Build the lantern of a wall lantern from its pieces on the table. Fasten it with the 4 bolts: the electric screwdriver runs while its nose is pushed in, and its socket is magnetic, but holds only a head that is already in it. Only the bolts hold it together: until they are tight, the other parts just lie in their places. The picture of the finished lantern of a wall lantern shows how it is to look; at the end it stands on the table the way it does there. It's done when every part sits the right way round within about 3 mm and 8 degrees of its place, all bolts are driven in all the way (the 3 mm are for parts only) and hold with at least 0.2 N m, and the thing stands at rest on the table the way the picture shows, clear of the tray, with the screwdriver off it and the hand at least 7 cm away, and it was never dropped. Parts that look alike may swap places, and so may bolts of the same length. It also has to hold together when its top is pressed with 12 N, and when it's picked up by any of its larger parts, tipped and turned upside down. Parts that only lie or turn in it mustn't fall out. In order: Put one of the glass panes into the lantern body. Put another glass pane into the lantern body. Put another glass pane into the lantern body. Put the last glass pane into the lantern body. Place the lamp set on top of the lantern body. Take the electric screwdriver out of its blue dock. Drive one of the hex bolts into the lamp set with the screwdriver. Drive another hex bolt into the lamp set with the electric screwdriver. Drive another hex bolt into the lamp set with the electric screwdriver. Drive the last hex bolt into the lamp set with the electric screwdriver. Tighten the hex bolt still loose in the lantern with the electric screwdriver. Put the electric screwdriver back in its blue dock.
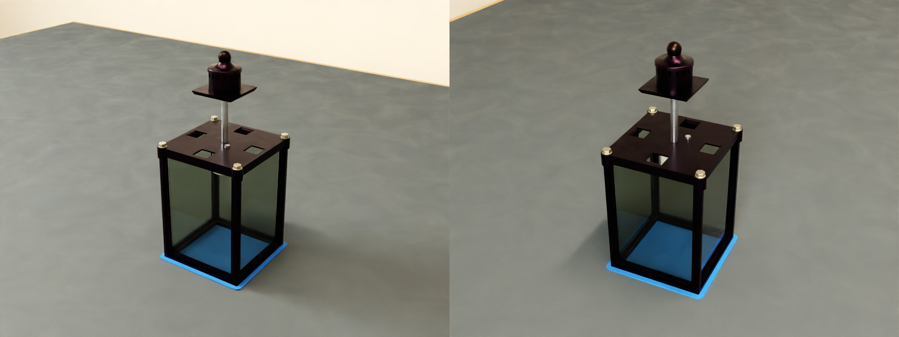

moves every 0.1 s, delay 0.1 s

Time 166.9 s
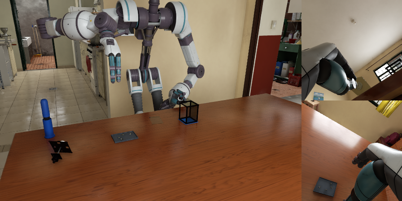C520 R460559502500600500523500403119t521487652i530630654m506630655e354510588 L557624604553501415500600500000t521449653i526434655m509446583e597602727

L500492500m500499497
Lt502488496
Lm500499499
Lm500499499
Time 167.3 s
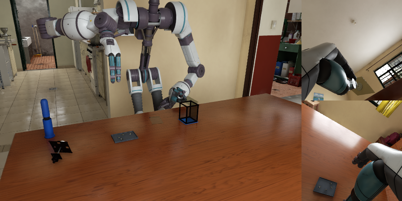C520 R460559502500600500523500403119t521487652i530630654m506630655e354510588 L557621604553500415500600500000t521449653i526434655m509445579e597601728

hold
hold
hold
hold
Lt503488496
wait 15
Lt503487496
hold
hold
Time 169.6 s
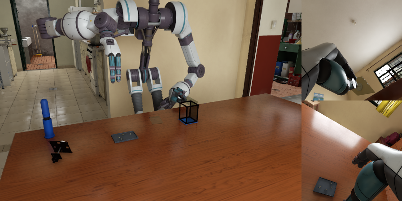C520 R460559502500600500523500403119t521487652i530630654m506630655e354510588 L557621604553500415500600500000t522449653i526434655m509444578e597601728

hold
hold
Lt504488495
hold
hold
hold
hold
hold
hold
hold
hold
hold
Lt504487496
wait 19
Lt505487496
hold
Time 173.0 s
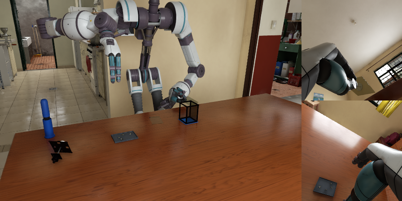C520 R460559502500600500523500403119t521487652i530630654m506630655e354510588 L557621604553500415500600500000t522450653i526434655m509444578e597601728

hold
hold
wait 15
L501498500501501500500
L503494500503507499500
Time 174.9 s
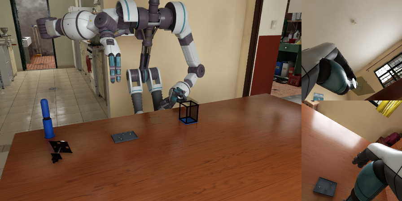C520 R460559502500600500523500403119t521487652i530630654m506630655e354510588 L557621604553500415500600500000t523449653i526434655m509444578e597601728

L505488499505513498500e537479503
L507482498507519497500
L507478497508524497500
L508477496509527495500
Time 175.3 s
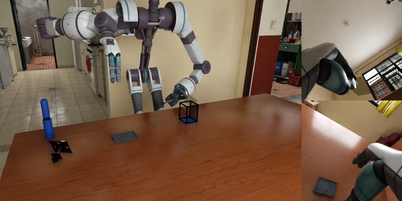C520 R460559502500600500523500403119t521487652i530630654m506630655e354510588 L557617604540505409502600506000t523449653i526434655m509444578e610594729

L508475494509529494500
L508475491509529493500
L508475489509529492500e558441485
L507474487508529490500
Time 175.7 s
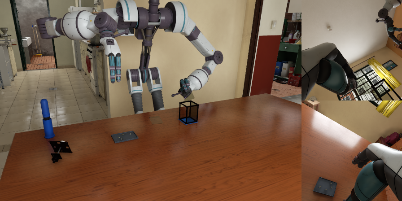C520 R460559502500600500523500403119t521487652i530630654m506630655e354510588 L559607600501517401516597517000t523449653i526434655m509444578e634574729

L506472484507529489500
L504472481506528489500
L504473479506526488500
L502473476505523487500
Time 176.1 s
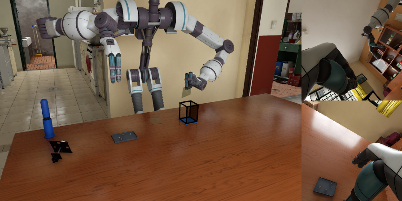C520 R460559502500600500523500403119t521487652i530630654m506630655e354510587 L559597594468529410536592516000t523449653i526434655m509444578e652553722

L501472472505521487500e518471475
L500472470506518487500e513478475
L501471467506514486500e511482475
L500471467506510486500e510482471
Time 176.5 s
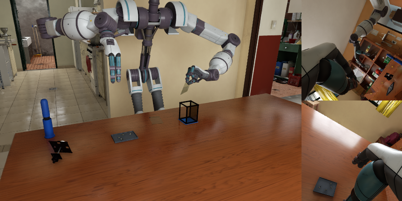C520 R460559502500600500523500403119t521487652i530630654m506630655e354510587 L559587584452542423556582511000t523449653i526434655m509444578e659541713

L499474469506506487500
L499478473505501489500
L498482476505498490500
L497483478506497491500
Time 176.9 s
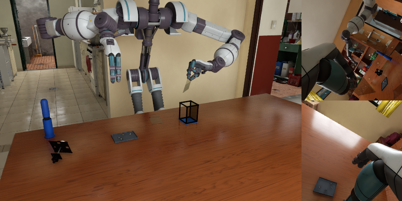C520 R460559502500600500523500403119t521487652i530630654m506630655e354510587 L559578572456556430570571513000t523449653i526434655m509444578e663533702

L496482478506495491500
L496483479507492492500
L496484479508490492500
L495483478509488492500
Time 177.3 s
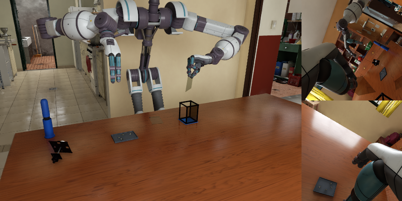C520 R460559502500600500523500403119t521487652i530630654m506630655e354510587 L558572564469567432576561525000t523449653i526434655m509444578e666525691

L493483475511483492500e500468456
L492484474514478492500
L492485475515474493500
L494489479515473494500i501514495
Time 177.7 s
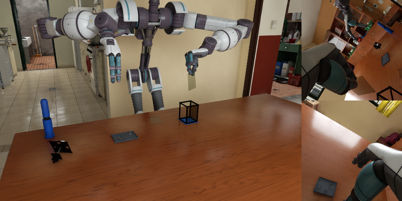C520 R460559502500600500523500403119t521487652i530630654m506630655e354510587 L557566554493579440571547552000t523449653i526434655m509444578e666513675

L494493482515473496500
L495495483514473499500
L495498484514472501500
L496501486513472502500e475500447
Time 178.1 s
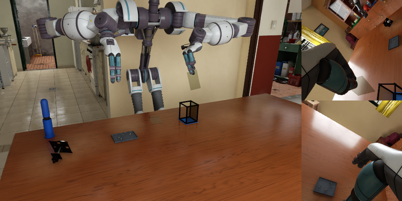C520 R460559502500600500523500403119t521487652i530630654m506630655e354510587 L556564547514590459547531583000t523449653i525434655m509444578e661509653

L495502487513472503500i502513495
L495504488512472504500
L495505490511472505500e473505460
L496508492511472506500
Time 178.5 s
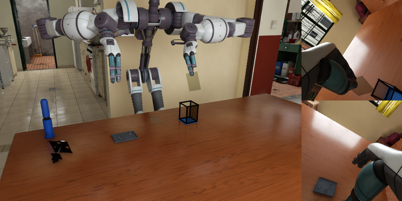C520 R460559502500600500523500403119t521487652i530630654m506630655e354510587 L555565543520596482510517598000t523449653i526435655m509444578e652510635

L497510493510472508500
L497513494509472509500
L497514496508472509500e481517481
L498513497507473509500
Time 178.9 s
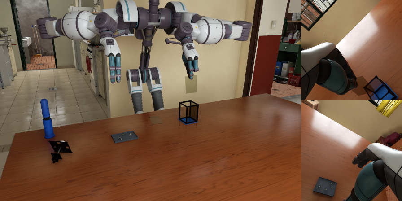C520 R460559502500600500523500403119t521487652i530630654m506630655e354510587 L554569541512599501471503596000t523449653i526434655m509444578e643515623

L498514498505476508500
L498512498504481507500
L499508499502487505500e494509496
L500504499501492503500
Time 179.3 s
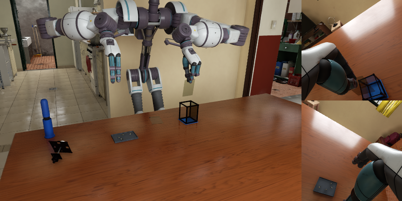C520 R460559502500600500523500403119t521487652i530630654m506630655e354510588 L553574541499600509444492582000t523449653i526434655m509444578e637521619

L500503500
hold
hold
hold
hold
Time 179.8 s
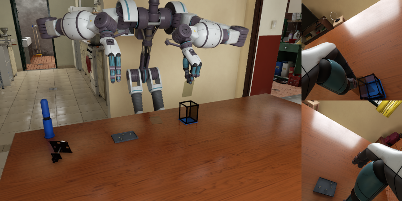C520 R460559502500600500523500403119t521487652i530630654m506630655e354510588 L553575541497600509440490580000t523449653i526434655m509444578e636522618

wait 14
Lt504488496
L500502500
L500504501
L500506501
L500506501499501501500
L500508501
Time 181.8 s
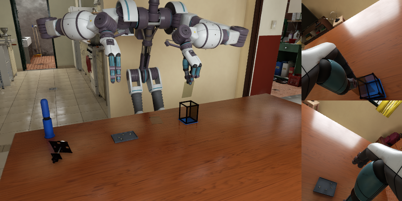C520 R460559502500600500523500403119t521487652i530630654m506630655e354510588 L553576541497599509440490580000t523449653i526435655m509444578e636523619

L500511501
L500514501
L500516500
L501518500e500506502
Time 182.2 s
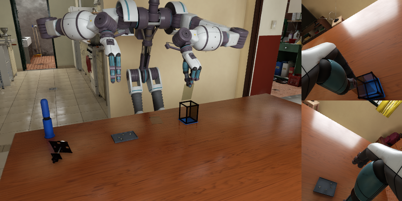C520 R460559502500600500523500403119t521487652i530630654m506630655e354510588 L553580541496600509441491580000t523449653i526435655m509444578e637526620

L501521500
L501524500499500500500
L500526500
L500527501t503487496
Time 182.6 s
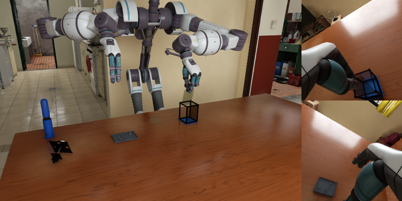C520 R460559502500600500523500403119t521487652i530630654m506630655e354510588 L553588541496600508441491580000t523449653i526435655m509444578e637529621

L499526501e497511502
L498525501
L499520501
L499516501
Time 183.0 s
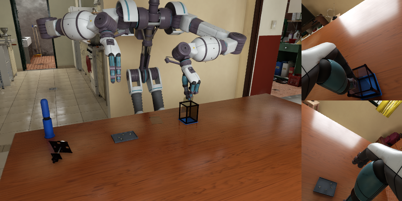C520 R460559502500600500523500403119t521487652i530630654m506630655e354510588 L553599541496600508441491580000t523449653i526434655m509444578e635534622

L500511501
L500508500
L501504500
L500502500
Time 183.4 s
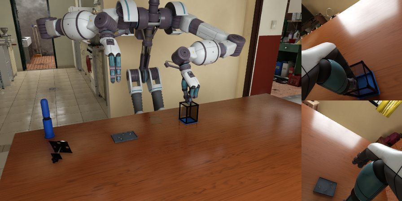C520 R460559502500600500523500403119t521487652i530630654m506630655e354510588 L552604542496600508441491580000t523449653i526434655m509444578e635537623

L500500500
hold
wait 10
L500501500
L499502500
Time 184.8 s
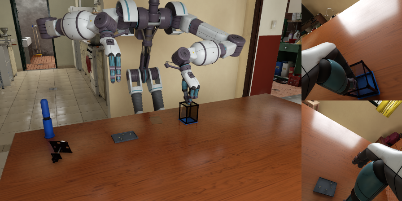C520 R460559502500600500523500403119t521487652i530630654m506630655e354510588 L553605541496600508441491580000t523449653i526434655m509444578e635538623

L499503500
L499503500
L500503500
L500503500
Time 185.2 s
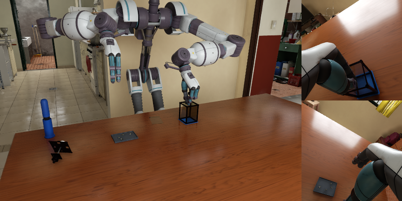C520 R460559502500600500523500403119t521487652i530630654m506630655e354510588 L552606541496600508441491580000t523449653i526434655m509444578e635538623

L500503500e499498499
L500503500
L500502500
L500503501
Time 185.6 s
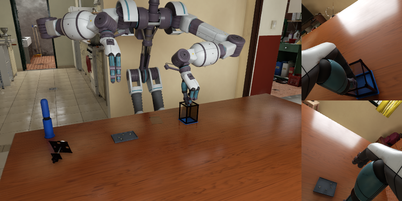C520 R460559502500600500523500403119t521487652i530630654m506630655e354510588 L552607541496600508441491580000t523449653i526434655m509444578e634538623

L500500500
hold
hold
hold
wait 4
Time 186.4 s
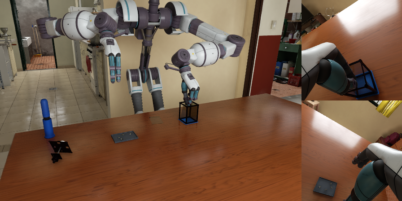C520 R460559502500600500523500403119t521487652i530630654m506630655e354510588 L552607541496600508441491580000t523449653i526434655m509444578e634538623

hold
hold
hold
hold
hold
hold
Lt503488495
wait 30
L501500500502500500500
L501500499506500502500
L501500498509500504500
L501501497510500505500
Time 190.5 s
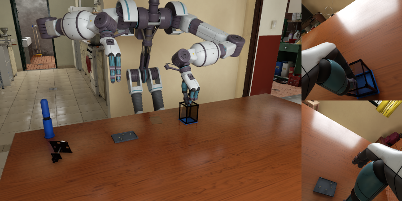C520 R460559502500600500523500403119t521487652i530630654m506630655e354510588 L552607541495599511441488580000t523450653i526435655m509444578e634538623

L501502497510500504500
L501502497509500503500t502489496i501512495
L501501497506500503500t501495498i500505498
L501501498504500502500t500499500i500499500
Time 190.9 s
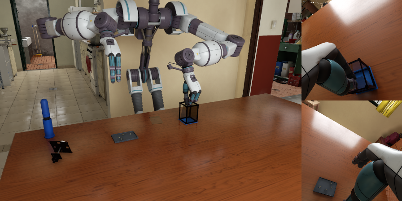C520 R460559502500600500523500403119t521487652i530630654m506630655e354510588 L553607541489596524442474577000t523450653i526435655m509444578e633538621

L501500499503500501500t501500500
Lt501500500i501499500
Lt501501500
Lt501502500i500498500
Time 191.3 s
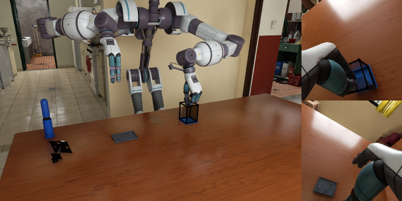C520 R460559502500600500523500403119t521487652i530630654m506630655e354510588 L553607540488595529443470576000t522451653i526433655m509444578e632537620

L500498500502500501500t501503500i500497500
L500496499504500502500
L501495498506500503500t499501500i499498500m500501504
L501494498508500504500m500502508e498494495
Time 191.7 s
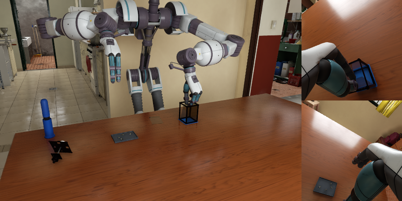C520 R460559502500600500523500403119t521487652i530630654m506630655e354510588 L553607541486594531443467575000t523454653i526430655m509444578e632537620

L500494500508501504500t499504500i499496500m500502509
L499493500506502503500t499501500i499499500m500501509
R500500500 L497496503505503502500t499504500i499496500m500500506
L497496504503504502500t500506500i499494500m499499504
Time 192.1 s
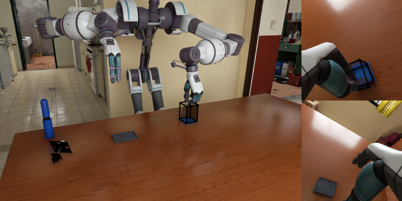C520 R460559502500600500523500403119t521487652i530630654m506630655e354510588 L553604540482590539446458572000t522456653i525428655m509446587e631535618

L497497506502505502500t500509500i499491500m499499502
L498498506500505501500t500501500i500499500
L497499507498506500500t500501500i500499500m500500501
L496499508497507500500t500503500i499497500
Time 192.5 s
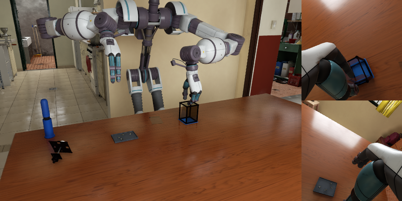C520 R460559502500600500523500403119t521487652i530630654m506630655e354510588 L551603543483588544452454574010t522463653i524421655m508445592e632535619

L495500510495507499500t500508500i499493500
L495502511492507498500
L496506510490506496500
L498509509488504495500e506502508
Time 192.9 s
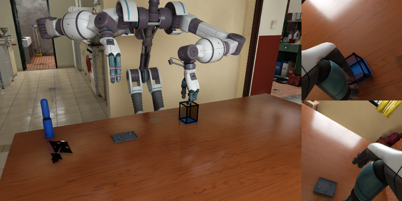C520 R460559502500600500523500403119t521487652i530630654m506630655e354510588 L550603546489592539458460582017t521468653i523416655m508446593e634535621

L497511507488502495500
L497511506490501496500
L497509506493500497500
L498505506
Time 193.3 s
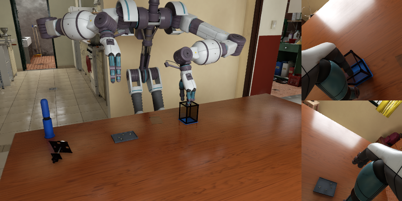C520 R460559502500600500523500403119t521487652i530630654m506630655e354510588 L549606548496597526460475588018t521469653i523415655m508446593e636537624

L498503504
L499502503
L500500500
L501499498
